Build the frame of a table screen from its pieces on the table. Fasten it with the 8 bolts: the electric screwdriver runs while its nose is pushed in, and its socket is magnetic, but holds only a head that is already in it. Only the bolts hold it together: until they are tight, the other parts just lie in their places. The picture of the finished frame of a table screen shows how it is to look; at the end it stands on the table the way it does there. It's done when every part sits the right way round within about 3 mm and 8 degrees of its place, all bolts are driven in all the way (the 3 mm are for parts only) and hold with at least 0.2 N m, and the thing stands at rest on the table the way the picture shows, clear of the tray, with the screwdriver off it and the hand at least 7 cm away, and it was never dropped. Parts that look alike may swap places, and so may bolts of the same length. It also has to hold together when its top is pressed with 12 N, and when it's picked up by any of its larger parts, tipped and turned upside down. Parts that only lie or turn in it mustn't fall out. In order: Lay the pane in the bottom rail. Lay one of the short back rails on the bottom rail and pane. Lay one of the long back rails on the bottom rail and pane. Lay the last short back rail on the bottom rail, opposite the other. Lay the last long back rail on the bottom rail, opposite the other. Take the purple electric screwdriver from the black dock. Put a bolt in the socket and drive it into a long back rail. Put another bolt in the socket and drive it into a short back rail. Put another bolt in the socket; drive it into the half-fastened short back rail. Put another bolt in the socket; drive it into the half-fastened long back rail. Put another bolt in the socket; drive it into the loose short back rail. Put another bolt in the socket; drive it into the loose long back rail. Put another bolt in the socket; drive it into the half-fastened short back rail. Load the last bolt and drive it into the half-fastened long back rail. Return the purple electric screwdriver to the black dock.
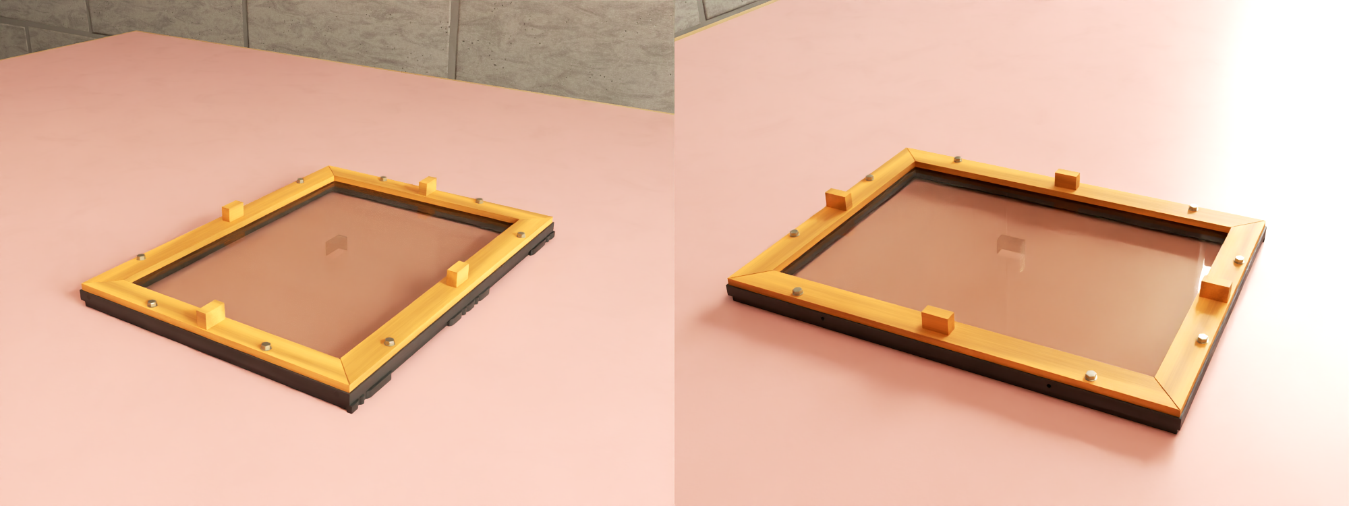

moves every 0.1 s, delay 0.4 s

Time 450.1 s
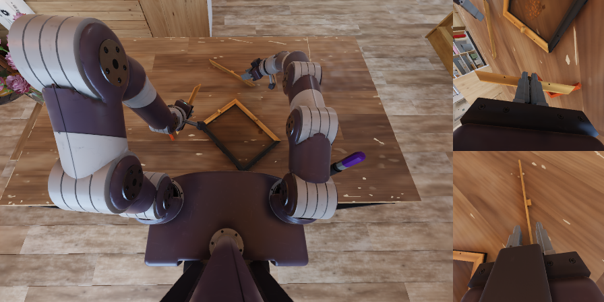C568 R524673427444571542560500580032e554596344 L465648354513575565447560440006e457539296 E500568

L516481495511526515500
L515482494512526515500
L515484495513525514500
L516485495513525514500
L516486495513525514500
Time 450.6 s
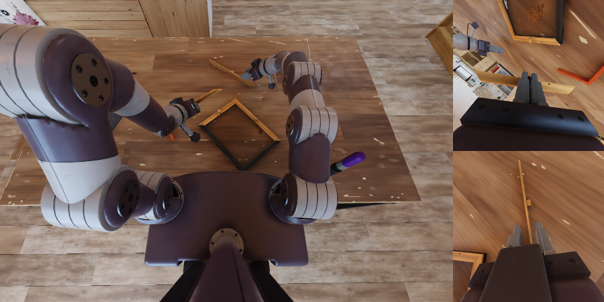C568 R524673428444571542560500580032e553596344 L474637352526568569413548486006e456535286 E500568

L516487494514525514500
L516488494515524514500e500496500
L516489493515524514500
L515490494516524514500
L515492494516524513500
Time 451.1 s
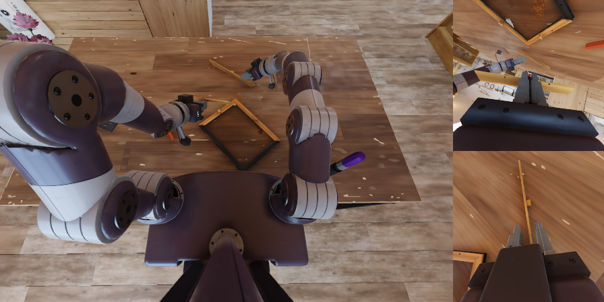C568 R524673428444571542560500580032e553596344 L482629349541561568409519538006e455533278 E500568

L516492494517523513500
L516493494518523513500e501499507
L516495493518523512500
L516496494518523512500
L516497494518523511500
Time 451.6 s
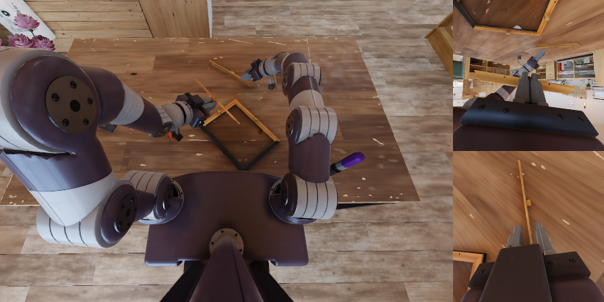C568 R524674428444571542560500580032e553597344 L490625347555554563435481573006e455533277 E500568

L515497493519523511500e501502512
L515499492520523510500
L516501492520523510500e502504517
L515502492520523509500
L515503492520522508500
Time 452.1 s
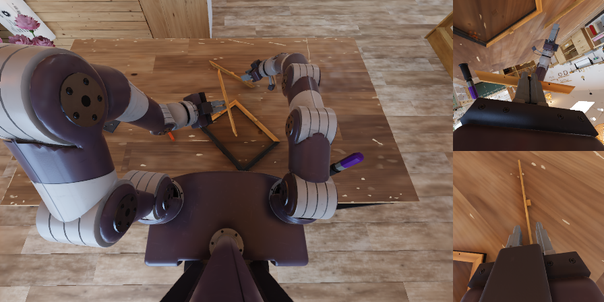C568 R524675428444571542560500580032e553597344 L499624344569549554478443579006e456535280 E500568

L515503492521522508500e503506516
L514504491521523508500
L513506491521523506500e504507520
L514508491521523505500
L514508492522523505500
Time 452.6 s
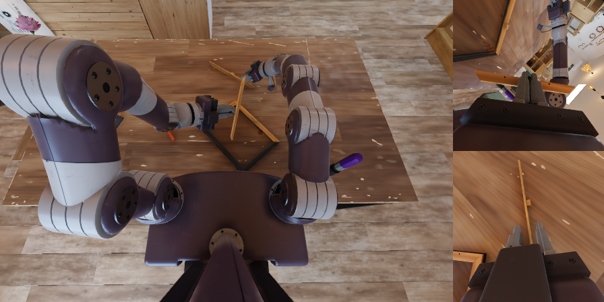C568 R524677427444571542560500580032e553598344 L508627340580544540520417553006e457538287 E500568

L514509492522523504500
L513510491521523503500
L513512491521523502500
L512513491521523501500e508514521
L512513491521523500500
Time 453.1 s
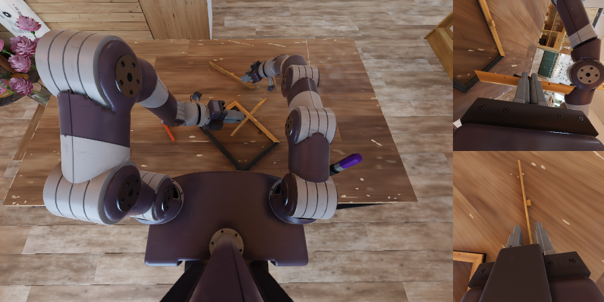C568 R524677427444571542560500580032e553599344 L516631336588542520543410503006e459543296 E500568

L512514492521524500500
L512515491521524499500
L513516491520524497500
L513517491520524496500
L512518491520524496500
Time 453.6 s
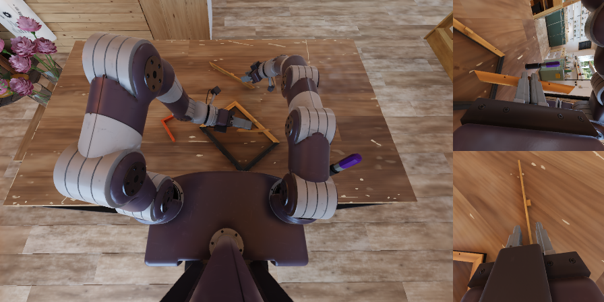C568 R524678427444571542560500580032e553599344 L523639332591541497535420450006e463551306 E500568

L512520491519524495500
L512521491518525494500e517522518
L511522491518525493500
L510523492518524492500
L509524492517524492500
